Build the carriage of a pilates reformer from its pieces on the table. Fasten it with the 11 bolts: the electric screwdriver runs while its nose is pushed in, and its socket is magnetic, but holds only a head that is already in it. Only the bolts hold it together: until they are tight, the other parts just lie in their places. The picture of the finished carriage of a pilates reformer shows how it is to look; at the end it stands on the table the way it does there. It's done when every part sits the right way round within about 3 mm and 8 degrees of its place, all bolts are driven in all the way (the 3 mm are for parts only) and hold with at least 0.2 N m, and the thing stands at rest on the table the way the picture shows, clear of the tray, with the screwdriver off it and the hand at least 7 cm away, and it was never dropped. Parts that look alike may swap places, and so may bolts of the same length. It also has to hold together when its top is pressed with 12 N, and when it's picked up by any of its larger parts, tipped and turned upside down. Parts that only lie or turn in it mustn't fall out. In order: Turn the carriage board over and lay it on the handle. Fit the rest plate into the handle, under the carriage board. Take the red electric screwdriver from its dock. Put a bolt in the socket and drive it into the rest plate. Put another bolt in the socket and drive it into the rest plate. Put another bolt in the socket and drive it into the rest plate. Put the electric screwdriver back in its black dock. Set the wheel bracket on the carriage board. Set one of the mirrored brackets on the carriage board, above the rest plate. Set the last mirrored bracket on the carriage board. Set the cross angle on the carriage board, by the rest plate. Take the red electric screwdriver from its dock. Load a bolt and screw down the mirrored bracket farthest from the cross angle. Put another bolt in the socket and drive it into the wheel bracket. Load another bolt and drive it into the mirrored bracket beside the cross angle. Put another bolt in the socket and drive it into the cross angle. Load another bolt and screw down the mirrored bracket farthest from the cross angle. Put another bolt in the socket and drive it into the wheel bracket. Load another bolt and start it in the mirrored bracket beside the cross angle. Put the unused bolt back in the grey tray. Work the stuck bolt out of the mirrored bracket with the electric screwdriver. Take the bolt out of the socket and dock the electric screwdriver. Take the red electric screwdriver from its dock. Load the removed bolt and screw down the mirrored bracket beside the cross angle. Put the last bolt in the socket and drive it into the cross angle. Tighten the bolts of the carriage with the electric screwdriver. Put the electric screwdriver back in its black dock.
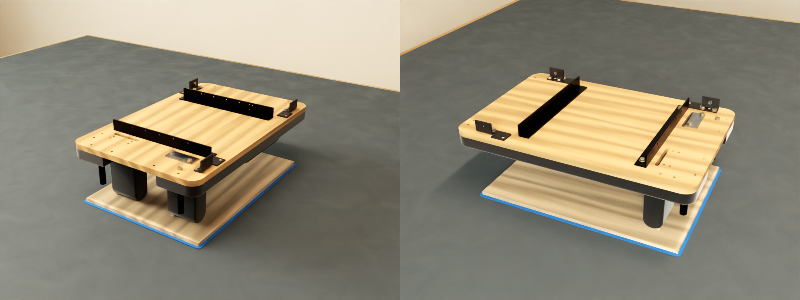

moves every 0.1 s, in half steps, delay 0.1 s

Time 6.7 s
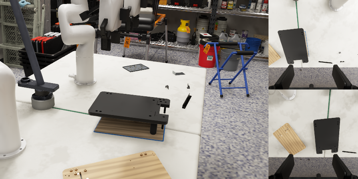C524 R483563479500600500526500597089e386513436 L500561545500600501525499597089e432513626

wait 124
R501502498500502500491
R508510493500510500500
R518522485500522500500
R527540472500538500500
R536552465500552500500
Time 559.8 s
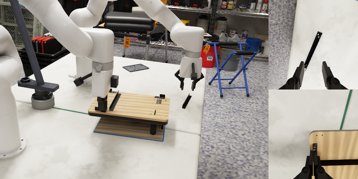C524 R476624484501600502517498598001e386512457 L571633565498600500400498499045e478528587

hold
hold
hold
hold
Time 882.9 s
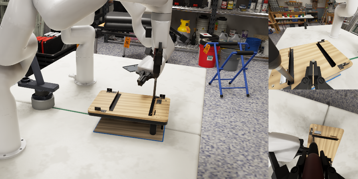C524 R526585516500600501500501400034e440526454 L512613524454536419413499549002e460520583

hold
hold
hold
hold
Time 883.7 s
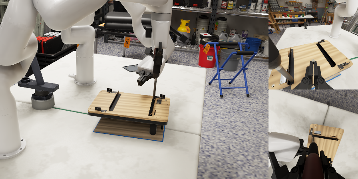C524 R526585516500600501500501400034e440526454 L512613524454536419413499549002e460520583

hold
hold
R497498501
R497496501
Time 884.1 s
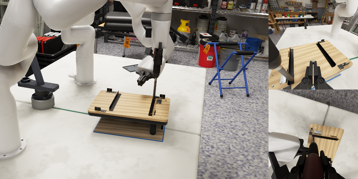C524 R526585516500600501500501400034e439526454 L512613524454536419413499549002e460520583

R497492501
R500486500
R500476500 L490500501
R500466500 L478500506
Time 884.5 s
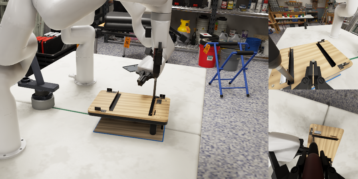C524 R526584516500600501500501400034e439526455 L511613524454536419413499549002e460520584

R492464498 L465502510
R481458496 L458502513
R464448495 L462502510
R447450493 L480502507
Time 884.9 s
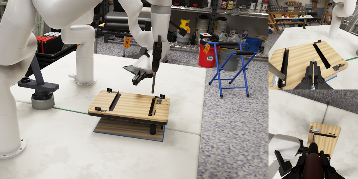C524 R523576516500600501500501400034e436523455 L504613526454536419413499549002e456517590

R433454487 L503504499
R427458491 L528506491e516518461
R439470493500500500500 L541506480
R455480495 L537508471
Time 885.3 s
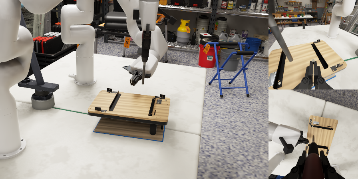C524 R509567514500600501500501400034e420516455 L506614526454536419413499549002e458519585

R475488495 L522510469
R490496497 L508512470
R498498499 L498510476
L490508481
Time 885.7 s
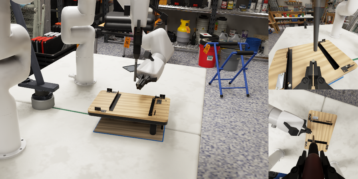C524 R505565513500600501500501400034e416514455 L510616519453536419413499550002e461522579

L494504490
L496502495
hold
hold
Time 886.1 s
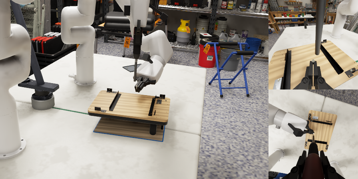C524 R505565513500600501500501400034e416514455 L509617517454536419413499549002e460522579

hold
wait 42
L498496499
L496490500
L493484501
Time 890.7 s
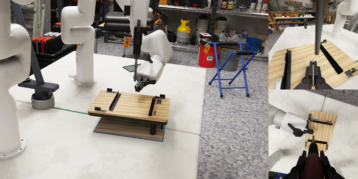C524 R505565513500600501500501400034e416514455 L508615517454536419413499549002e460522580

L492482502
L493484501
L497488501
L499492502
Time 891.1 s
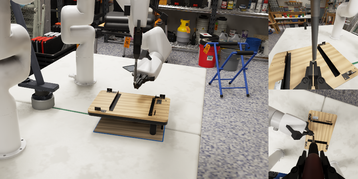C524 R505565513500600501500501400034e416514455 L507613517454536419413499549002e458520583

L500494500
L500496500
hold
hold
hold
